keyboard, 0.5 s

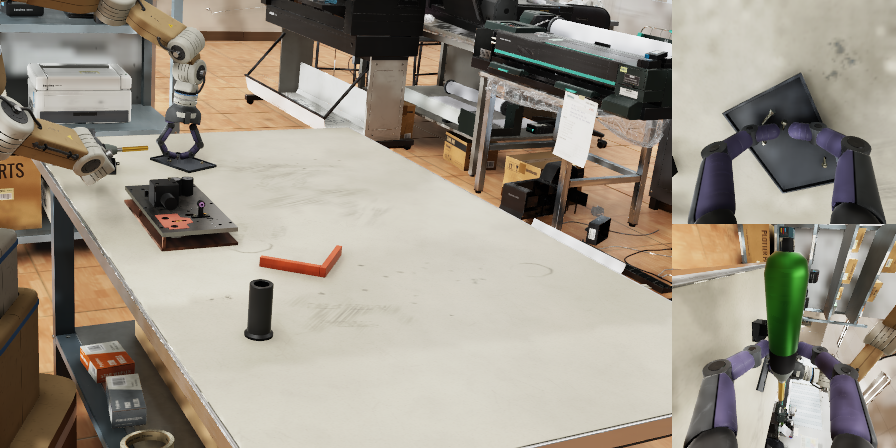R -510 606 2123, -24 15 96, -8 -99 14, 27, tips 0 -23 146, 0 21 146. L -358 694 2419, -10 99 -4, 89 11 44, 8, tips 0 13 130, 0 -12 130. Base. Camera 1457, 3 33 94, 100 -8 0

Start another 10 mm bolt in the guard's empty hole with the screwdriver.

R> x14 index 0 1 0 L> f5 x6 thumb 0 -5 0 index 0 4 0
